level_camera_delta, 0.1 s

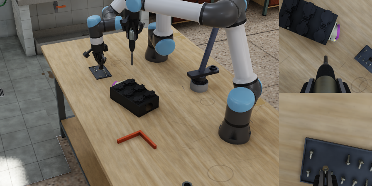R -206 1126 1981, 10 99 -2, -58 8 81, 3. L -23 870 1856, 0 100 -2, -91 1 42, 34. Camera 1946, 1 55 83, 100 -2 0

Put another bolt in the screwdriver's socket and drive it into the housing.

R506497494496484491497 L500499500500500500490
